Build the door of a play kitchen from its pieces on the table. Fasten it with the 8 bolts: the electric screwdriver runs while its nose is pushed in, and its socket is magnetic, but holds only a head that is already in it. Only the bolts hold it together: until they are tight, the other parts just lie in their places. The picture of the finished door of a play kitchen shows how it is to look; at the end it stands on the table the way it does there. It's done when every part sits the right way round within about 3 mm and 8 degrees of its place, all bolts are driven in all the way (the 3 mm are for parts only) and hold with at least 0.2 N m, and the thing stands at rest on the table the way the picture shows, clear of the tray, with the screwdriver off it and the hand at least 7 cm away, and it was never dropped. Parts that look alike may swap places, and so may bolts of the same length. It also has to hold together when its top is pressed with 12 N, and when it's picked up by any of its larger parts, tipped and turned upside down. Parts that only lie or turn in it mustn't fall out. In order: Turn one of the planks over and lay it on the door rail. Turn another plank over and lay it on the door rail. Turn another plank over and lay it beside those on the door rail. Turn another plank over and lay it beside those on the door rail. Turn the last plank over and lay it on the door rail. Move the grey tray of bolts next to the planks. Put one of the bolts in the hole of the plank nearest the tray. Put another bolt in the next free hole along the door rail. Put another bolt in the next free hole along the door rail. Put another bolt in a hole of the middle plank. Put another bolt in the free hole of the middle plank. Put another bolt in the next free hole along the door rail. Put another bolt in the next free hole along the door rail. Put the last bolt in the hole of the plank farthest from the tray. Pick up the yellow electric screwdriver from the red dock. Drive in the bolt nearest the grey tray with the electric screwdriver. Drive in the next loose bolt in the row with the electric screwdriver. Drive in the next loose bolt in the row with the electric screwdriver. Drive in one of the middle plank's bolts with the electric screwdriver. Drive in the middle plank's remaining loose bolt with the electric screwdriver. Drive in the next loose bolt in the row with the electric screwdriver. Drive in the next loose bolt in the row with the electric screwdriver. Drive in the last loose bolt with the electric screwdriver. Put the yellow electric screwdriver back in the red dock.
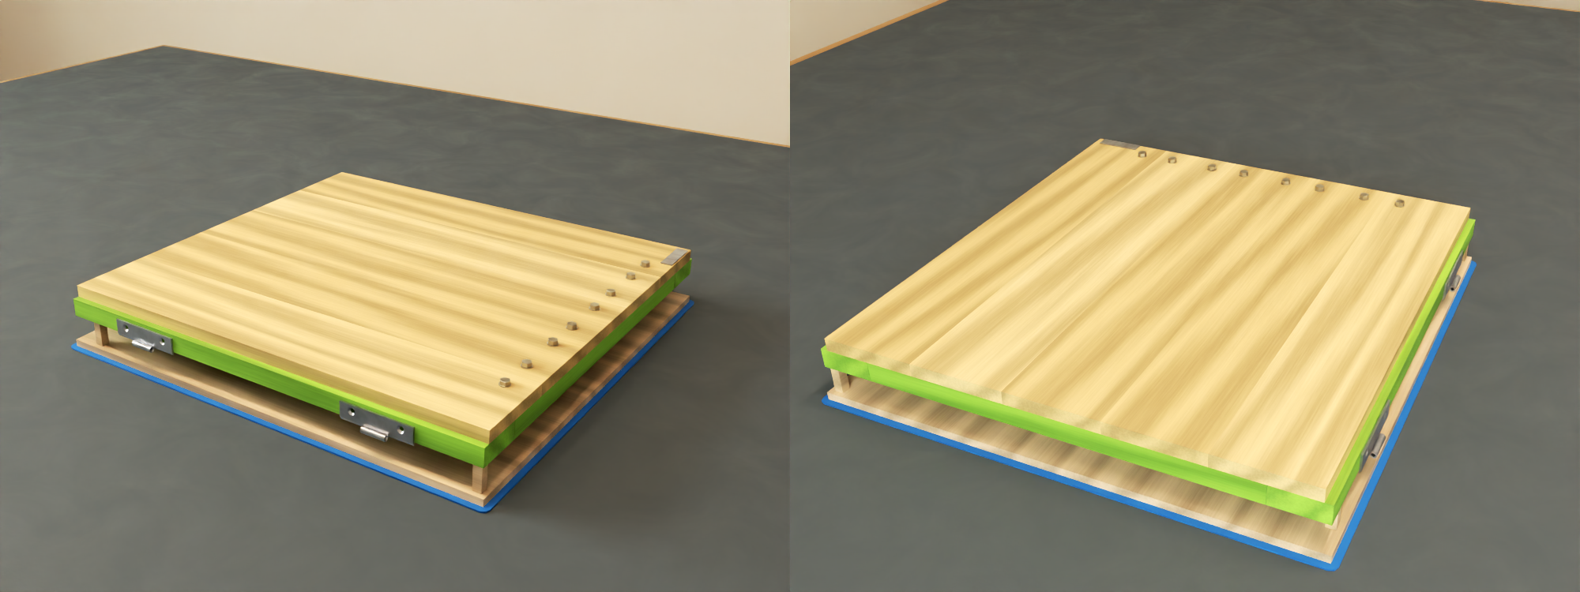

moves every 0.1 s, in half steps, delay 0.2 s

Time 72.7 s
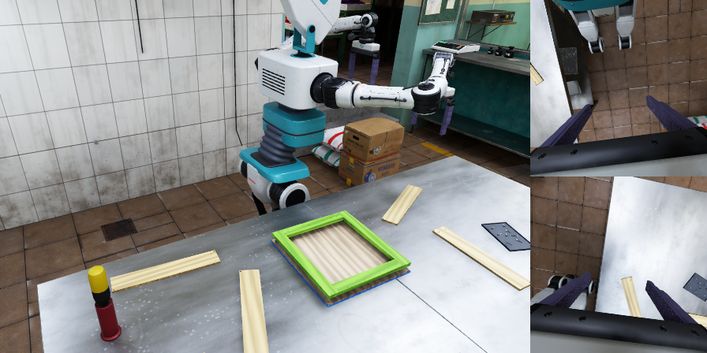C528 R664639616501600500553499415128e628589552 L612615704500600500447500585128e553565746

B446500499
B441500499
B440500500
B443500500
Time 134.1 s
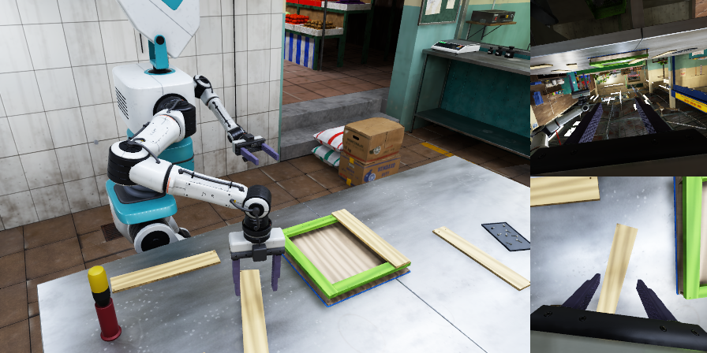C528 R499683434499600502599500516084e427597445 L506657578550499413587500550076e429618683

R497510493498504501500
hold
hold
R500500500
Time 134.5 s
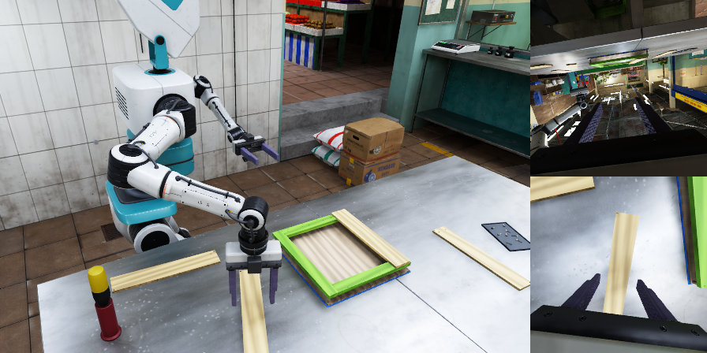C528 R498686431500600502599500511084e427598445 L506657578550499413587500550076e428618683

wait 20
R500504500500500500484
R500510500
R500518500
R500530500
R498536501
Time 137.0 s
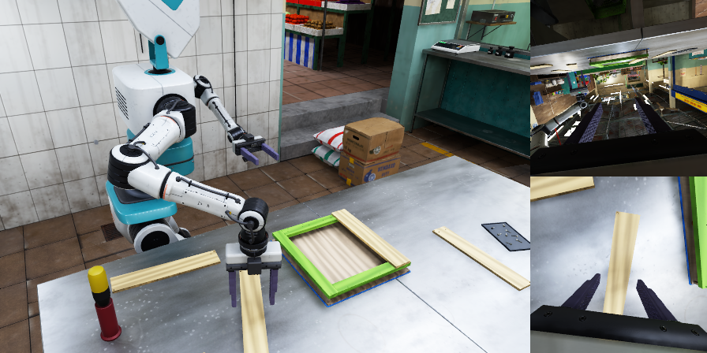C528 R498687431500600502599500511084e427599445 L506657578550499413587500550076e428618683

R501532502
R500522500
R498514501
hold
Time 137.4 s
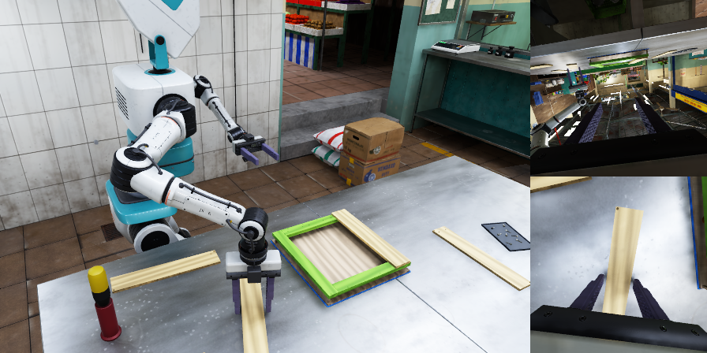C528 R498694431500600502599500511068e429600444 L506657578550499413587500550076e428618683

R501502502
R500500500500500500460
R500500500500500500460
R500500500500500500460
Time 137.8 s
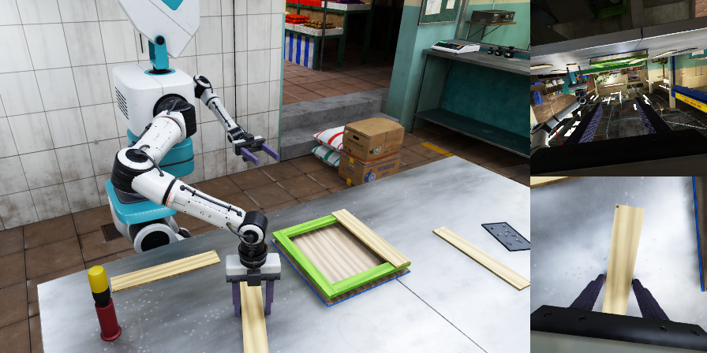C528 R497696431500600502599500511068e429600444 L506657578550499413587500550076e428618683

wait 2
R500500500500500500490
R500500500500500500490
R500494500500500500490
R500486500
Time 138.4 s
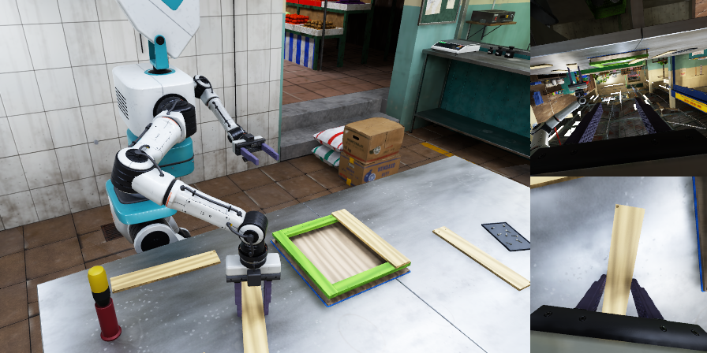C528 R498696431500600502599500511056e429600444 L506657578550499413587500550076e428618683

R501470504500502500500e490496502
R500450506500506500500
R505438517500516500500
R511434534500524500500
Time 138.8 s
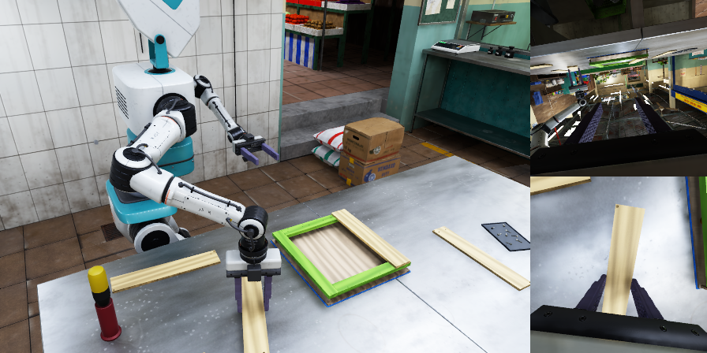C528 R498689432500600502600500509056e427599445 L506657578550499413587500550076e429618683

R517440543500530500500
R518452547501536502500e506492500
R518468547501538502500
R516482547500536500500
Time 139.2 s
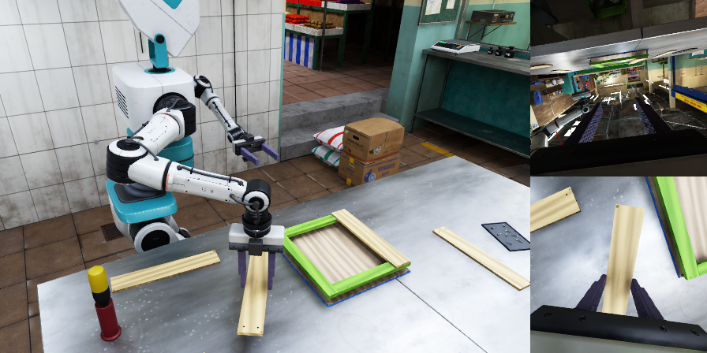C528 R501676440501600501599500486056e427595445 L506657578550499413587500550076e429618683

R516488547502536499500
R517492549502536499500
R515492550500536500500e518504497
R515490548500536500500
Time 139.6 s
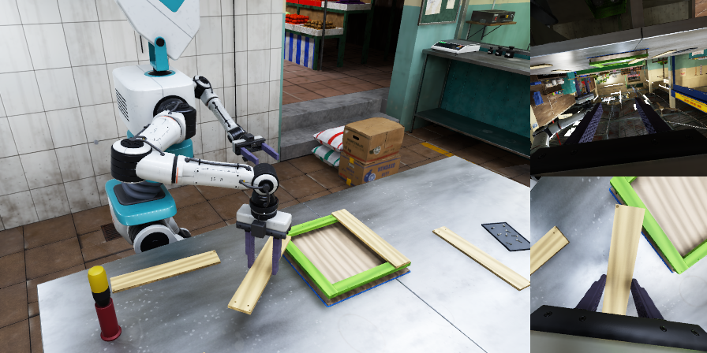C528 R504673449501600501593500462056e429594444 L506657578550499413587500550076e428619684

R516490547502538499500
R516490547503538501500
R518490547501536502500
R518488545500536500500
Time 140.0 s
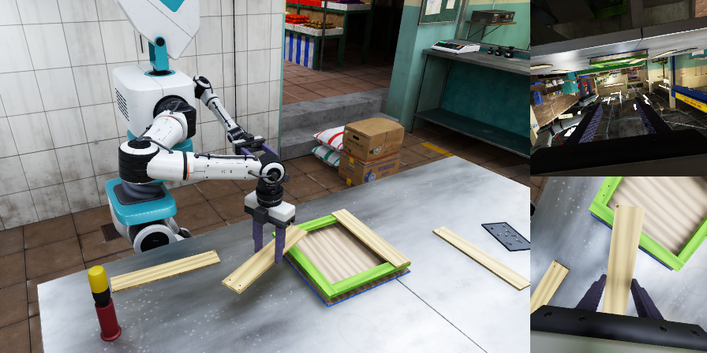C528 R508671461501600501576500435056e435594444 L506657578550499413587500550076e428619683

R516488545500536500500e527506498
R516490545500536500500
R518492547500536500500
R518492547500538500500
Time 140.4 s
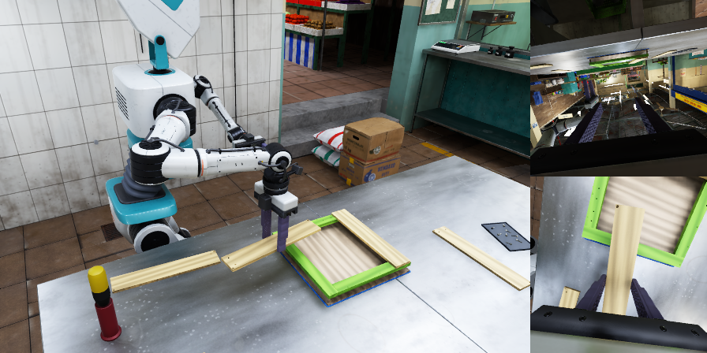C528 R511669470501600501558500419056e440595444 L506656578550499413587500550076e428618683

R518488547502538499500
R516488547502536499500
R516488547500536500500
R518490547500536500500e543508507
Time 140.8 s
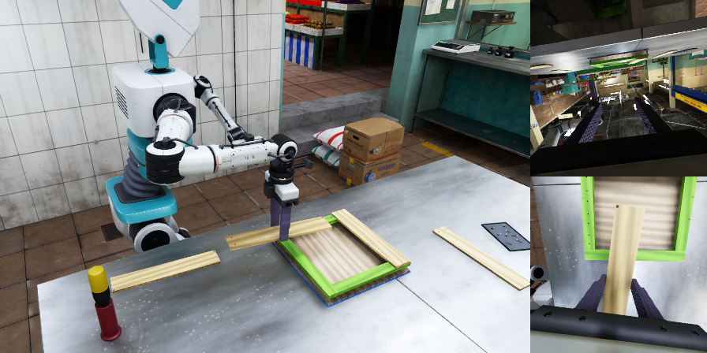C528 R515667480502600500533500406056e448595444 L506657578550499413587500550076e429618683

R516492547502536499500
R514492546502538499500
R515490548500538500500
R516490547501536502500
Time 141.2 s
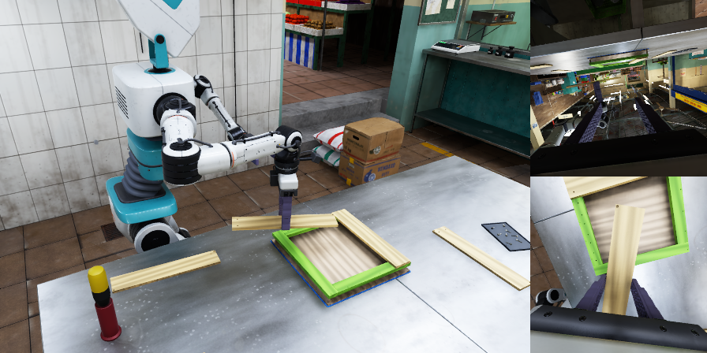C528 R519665491502600500502500400056e459596446 L506657578550499413587500550076e429618683

R518490547501536502500
R518488545500536500500
R516488547499536498500
R517488549502538499500
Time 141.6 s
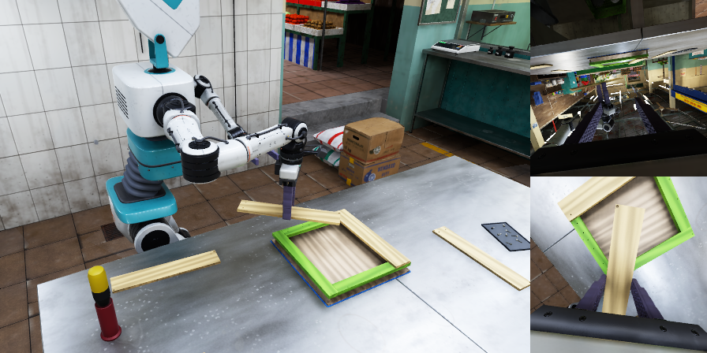C528 R523663500501600499478500403056e467596448 L506657578550499413587500550076e429618683

R517490549502538499500
R518492547500536500500
R518492547500536500500
R518490547500538500500
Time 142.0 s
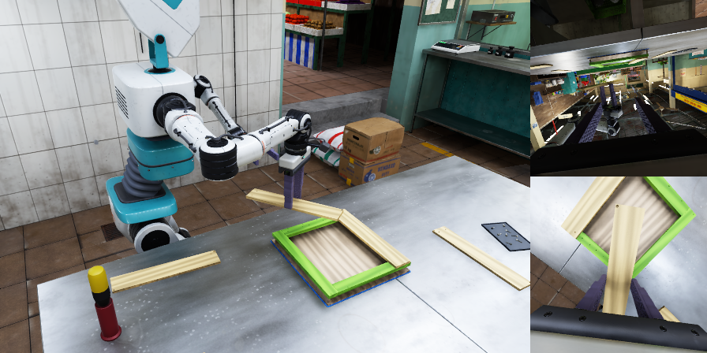C528 R526660511502600499451500413056e477596452 L506657578550499413587500550076e429618683

R516490547502536499500
R516490547502536499500
R516490545500536500500
R514490542500534500500
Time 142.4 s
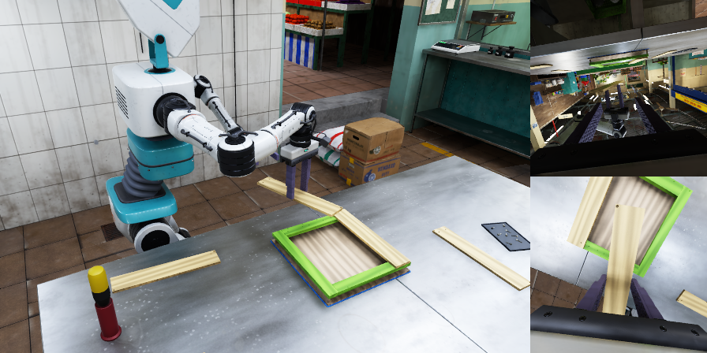C528 R531658522501600499426500433056e489597460 L506657578550499413587500550076e429618683

R512492532500526500500
R508494520502516499500
R504498511
R501500504500502500500
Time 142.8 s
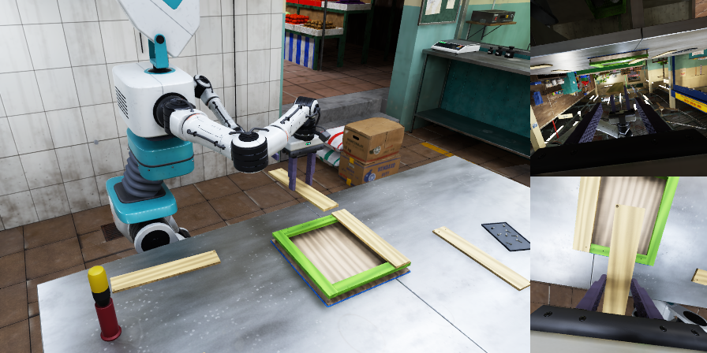C528 R533657529500600498415500448056e494597465 L506657578550499413587500550076e429618683

R500500500
hold
hold
hold
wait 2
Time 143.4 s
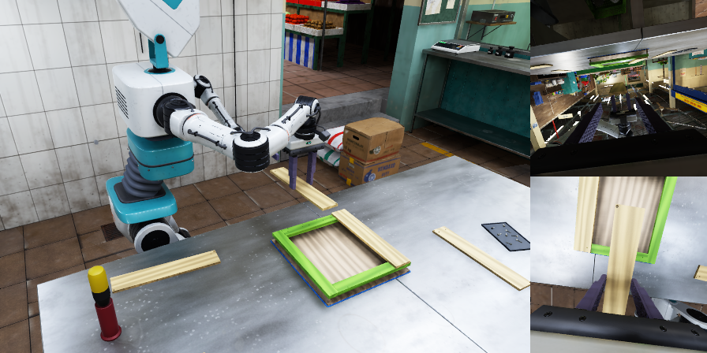C528 R533657530501600499414500449056e495597466 L506657578550499413587500550076e429618683

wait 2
L501500497
L506502489
L514506475497500499500
L524510456495500498500
L532514444495500498500
L533510442496500500500
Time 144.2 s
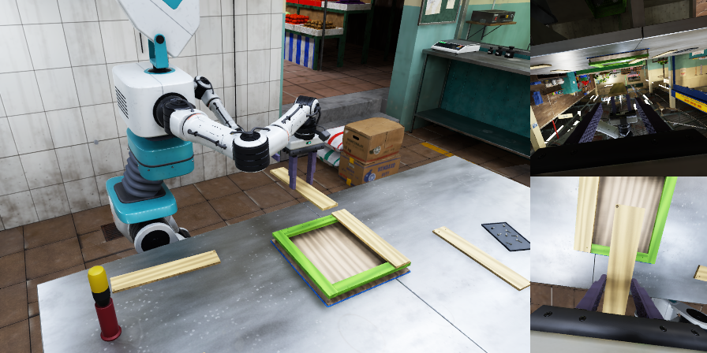C528 R533657530501600499414500449056e495597466 L508657575549498413587500549076e430620681

L530506445
L528502452500498500500
L527500459500498500500
L519498471
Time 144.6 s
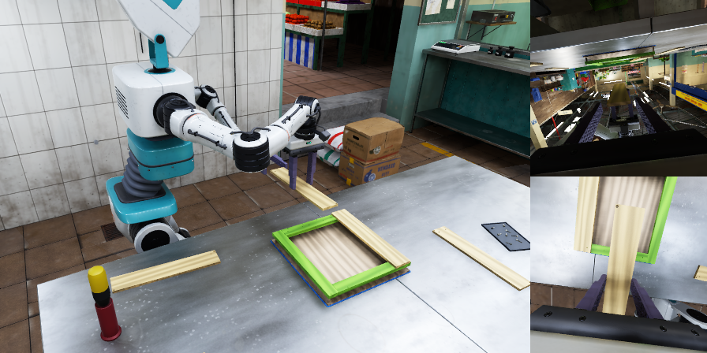C528 R533657530501600499414500449056e495597466 L516660562549495413587501549076e438627668

L512498482
L505500491
L501500497
hold
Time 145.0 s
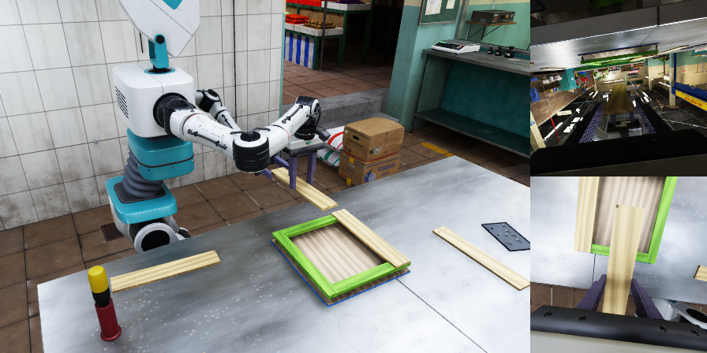C528 R533657530501600499414500449056e495597466 L519659556550495413587501550076e441628664

L500500500500500500460
L500500500500500500460
L500500500500500500460
hold
L500500500500500500460
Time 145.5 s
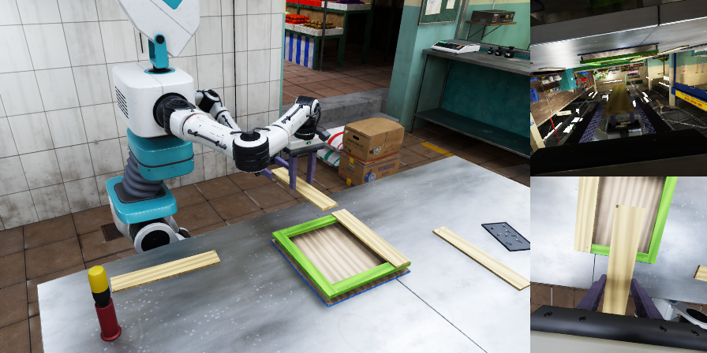C528 R533657530501600499414500449056e495597466 L519659556550495413587501550075e441628664

L500500500500500500490
L500500500500500500490
L500500500500500500490
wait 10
R500500500500500500524
hold
hold
hold
hold
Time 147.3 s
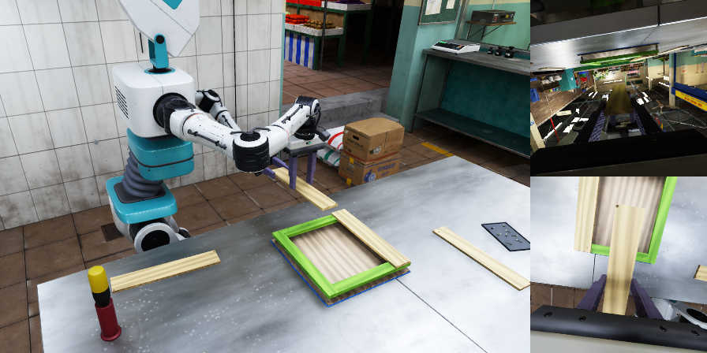C528 R533657530501600499414500449056e495597466 L519659556550495413587501550056e441628664

hold
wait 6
R500498500
R500488500
R501472502
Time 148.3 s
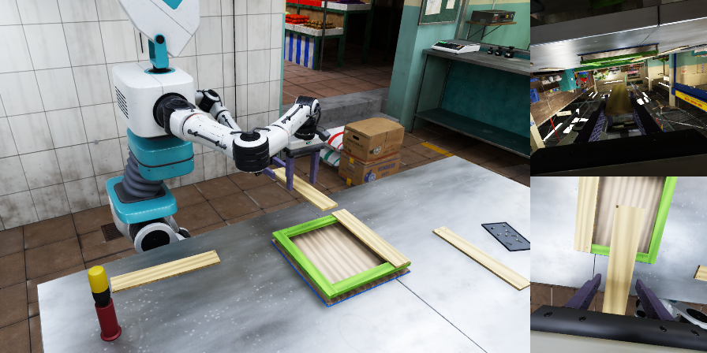C528 R533657530501600499414500449080e495597466 L519659556550495413587501550056e441628664

R500458500497500499500
R499450498495502498500
R499464498492502497500 L500500500503500492500
R500484500 L500498500510498481500e501502502
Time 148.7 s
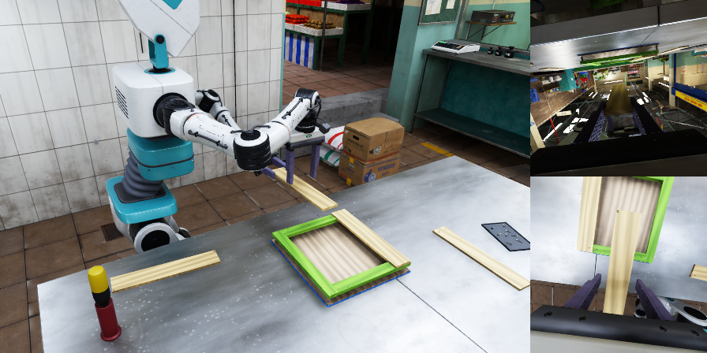C528 R533648530502600497413500450080e496596467 L519659556550495413587501550056e441628664

R501498502496500500500 L498498501521498461500
R500500500497500499500 L498500501533496442500
L500500500539496431500
L500500500542496427500
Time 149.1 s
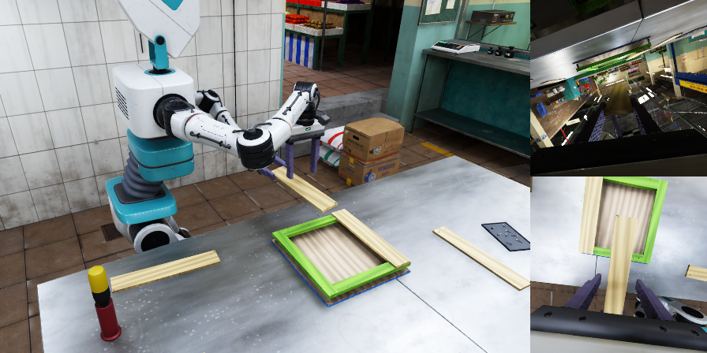C528 R533646530503600493413499450080e498596469 L519659556550495413582469549056e440630664

L501500502542496426500
L498500501541496424500
L499500498543496423500e486522497
L499500498543494423500
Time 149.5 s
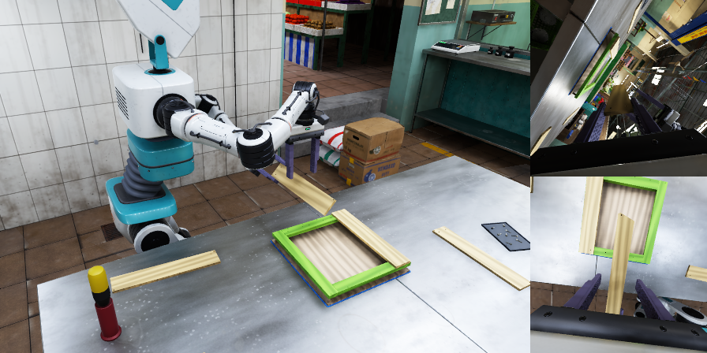C528 R533646530503600494413499450080e498596469 L519659556549495413547417531056e436635664

L500498500543494423500
L498498501543496423500
L500498500542496426500
L500500500542496426500e490518495
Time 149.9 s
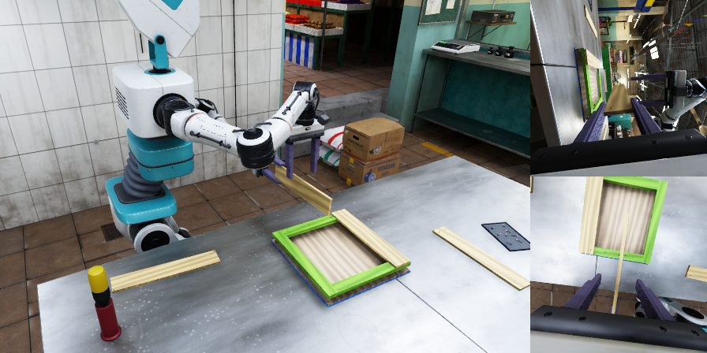C528 R533646530503600494413499450080e498596469 L518659555549496413491400500056e433640664

L500500500542496426500
L500500500542496426500
L500498500542496426500
L501498502542496426500
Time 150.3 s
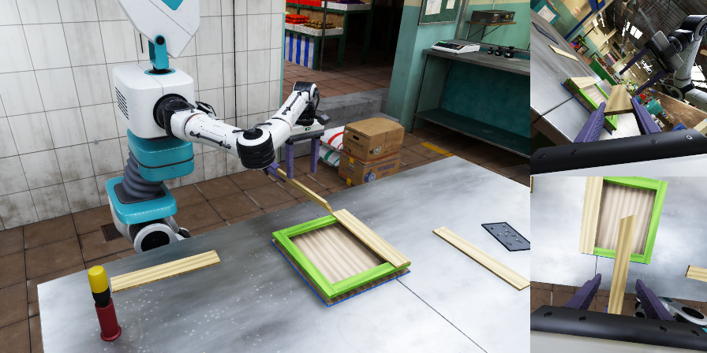C528 R533646530503600494413499450080e498596469 L518659555549496413440426470056e431644662

L500500500540496428500
L500500500537496431500
L500500500529496448500e493512494
Re499492498 L500500500518498465500
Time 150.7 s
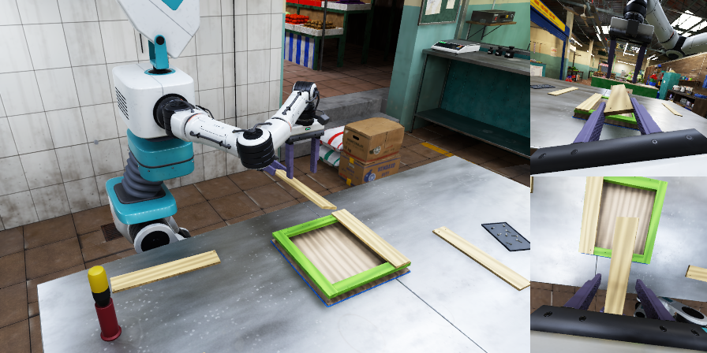C528 R533646530503600494413499450080e498596469 L518659555550496413415480452056e428648661

L500498500510500481500
hold
hold
hold
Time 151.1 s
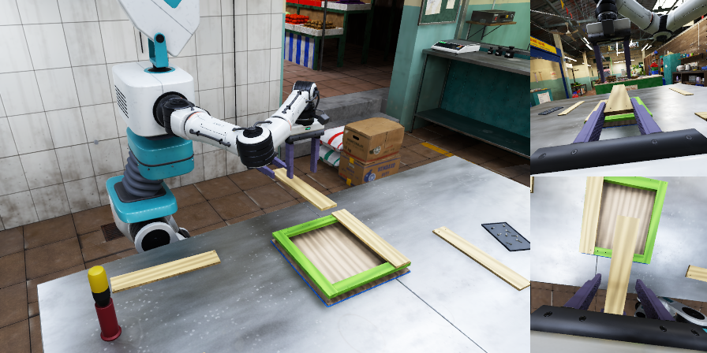C528 R533646530503600494413500450080e498595469 L518659555549496413413499450056e427648660

hold
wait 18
R500500500500500500488
R500508500
R500518500
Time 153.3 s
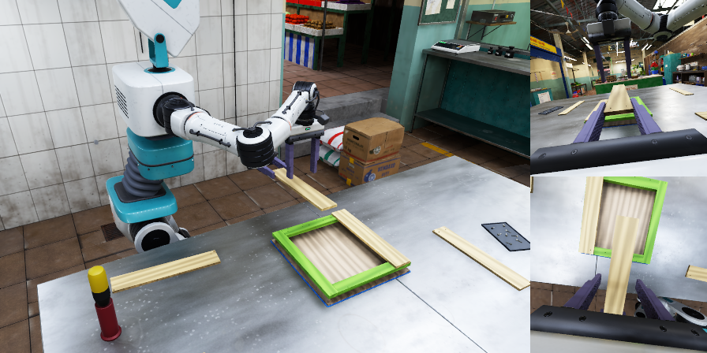C528 R533646530503600494413499450080e498595468 L518659555550496413413499450056e427648660

R497532499
R498540501
R498540501
R498532501
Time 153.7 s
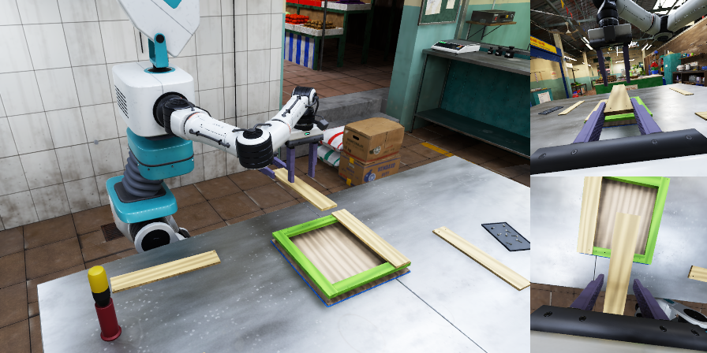C528 R533651530503600493413499450068e497596468 L518659555550496413413499450056e427648660

R498520501
R500510500
hold
hold
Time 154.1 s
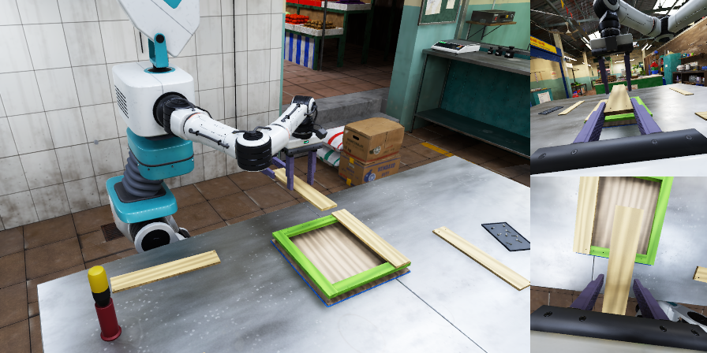C528 R533657530503600493413499450068e497598467 L518659555550496413413499450056e427648660

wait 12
R499500498500500500460
R499500498500500500460
R500500500500500500460
R500500500500500500460
R500500500500500500490
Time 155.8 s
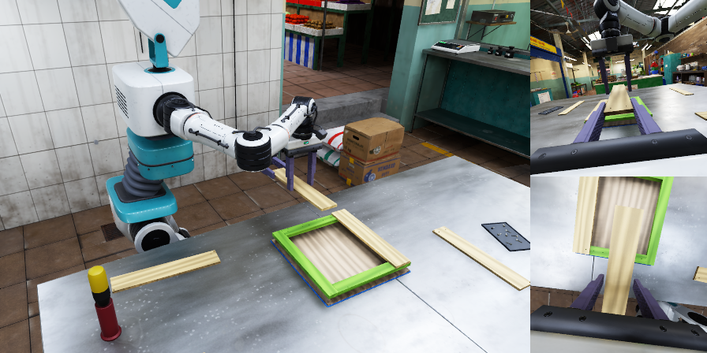C528 R533657529503600494413500450056e496598467 L518659555549496413413499451056e427648660

R500500500500500500490
R500500500500500500490
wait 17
L500500500499498498519
hold
R498500501 L500500500500500500500
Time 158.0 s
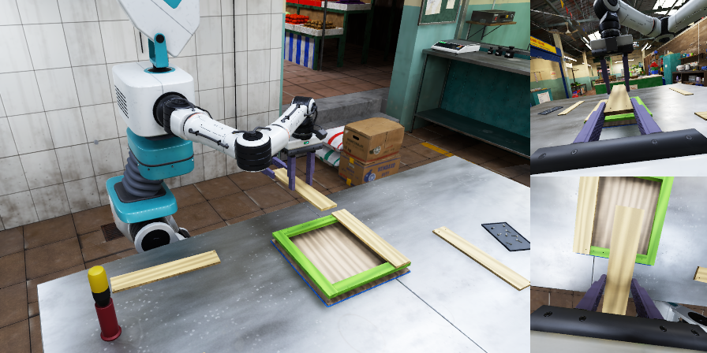C528 R533658530503600494413500450056e496598467 L518659555550496413413499450056e427648660

hold
L499500503
L493500514
L483500528
